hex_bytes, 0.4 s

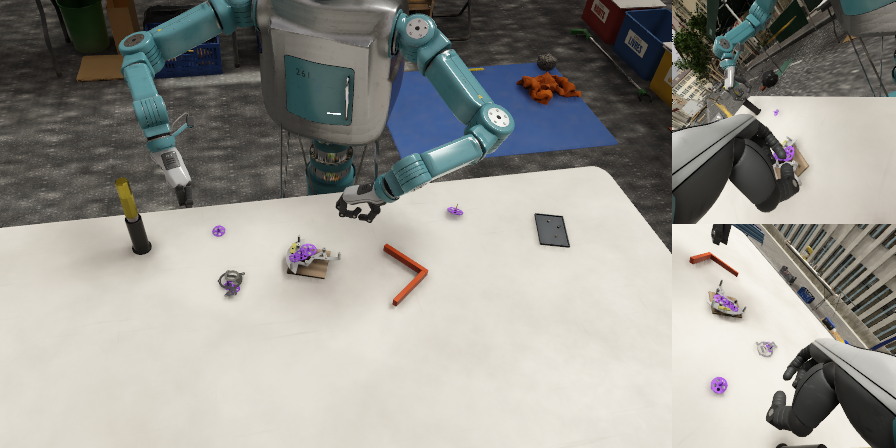R -329 980 999, 1 100 -1, 45 -1 -89, 10, tips 17 29 107, 18 65 108, 6 43 74. L 85 990 959, -5 100 1, 97 5 -23, 2, tips 17 -34 106, 18 -60 108, 7 -43 74. Base. Camera 1876, 3 72 69, 100 -4 0

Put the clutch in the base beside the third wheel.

800800800800800800E6280080080080080080080080080083C8D178F74F80A647F8A800800800800800800800800800800800800
